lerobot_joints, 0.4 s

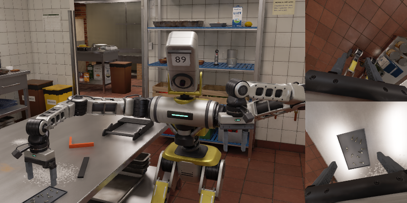R joints 102 51 -105 62 -81 88 15, 537 -410 83, 0 0 -100, -9 -100 0, 110. L joints 148 61 -121 117 -57 99 -109, 334 267 237, 0 1 -100, 35 -94 -1, 50. Torso joints 269. Base. Camera 1373 391 653, -90 -37 -24, -38 93 -1
{"right_j1.pos": 101.6, "right_j2.pos": 50.8, "right_j3.pos": -105.3, "right_j4.pos": 62.1, "right_j5.pos": -80.8, "right_j6.pos": 87.9, "right_j7.pos": 15.3, "right_grip.pos": 100, "left_j1.pos": 148.1, "left_j2.pos": 61.1, "left_j3.pos": -120.5, "left_j4.pos": 116.7, "left_j5.pos": -57.4, "left_j6.pos": 98.7, "left_j7.pos": -108.7, "left_grip.pos": 45, "t1.pos": 269.1, "forward.pos": 0.0, "left.pos": 0.0, "turn_left.pos": 0.0}

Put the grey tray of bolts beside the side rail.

{"right_j1.pos": 95.4, "right_j2.pos": 50.8, "right_j3.pos": -105.7, "right_j4.pos": 62.9, "right_j5.pos": -81.8, "right_j6.pos": 81.3, "right_j7.pos": 16.2, "right_grip.pos": 100, "left_j1.pos": 148.1, "left_j2.pos": 61.1, "left_j3.pos": -120.6, "left_j4.pos": 116.7, "left_j5.pos": -57.5, "left_j6.pos": 98.7, "left_j7.pos": -108.7, "left_grip.pos": 45, "t1.pos": 269.1, "forward.pos": 0.0, "left.pos": 0.0, "turn_left.pos": 0.0}
